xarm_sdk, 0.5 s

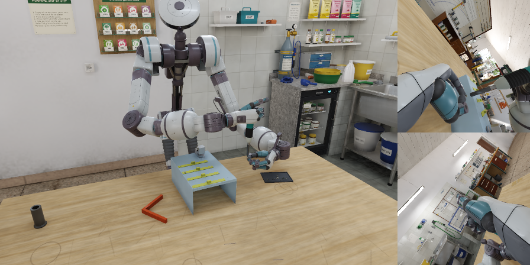R 675 213 379, -54 84 3, 84 54 2, 0, tips 86 116 98, 32 52 87, 7 52 86. L 717 139 138, -27 -96 5, -94 28 18, 0, tips 24 -49 133, 28 -65 136, 9 -54 88. Base. Camera 1755 -470 752, -88 30 -37, 33 94 -1
right.set_servo_cartesian([675.0, 212.8, 379.3, 25.5, -87.9, -82.9])
right.set_gripper_position(0)
right.move_thumb(86.0, 116.4, 98.2)
right.move_index(31.7, 52.4, 86.6)
right.move_middle(6.6, 51.6, 85.8)
left.set_servo_cartesian([717.2, 139.4, 137.8, 73.8, -79.3, 0.3])
left.set_gripper_position(0)
left.move_thumb(24.0, -49.5, 133.2)
left.move_index(27.7, -65.2, 135.6)
left.move_middle(9.0, -53.9, 87.8)
base.move(0.0, 0.0, 0.0)

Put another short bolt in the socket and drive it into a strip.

right.set_servo_cartesian([675.5, 213.9, 399.7, 32.8, -88.5, -90.2])
right.move_thumb(83.4, 117.9, 98.2)
right.move_index(32.4, 54.2, 80.2)
right.move_middle(7.2, 54.3, 78.8)
left.set_servo_cartesian([716.5, 139.9, 137.1, 79.0, -79.6, -5.4])
left.move_thumb(24.7, -50.6, 132.1)
left.move_index(27.8, -64.3, 135.2)
left.move_middle(9.0, -53.8, 87.9)
base.move(0.1, 0.0, 0.0)
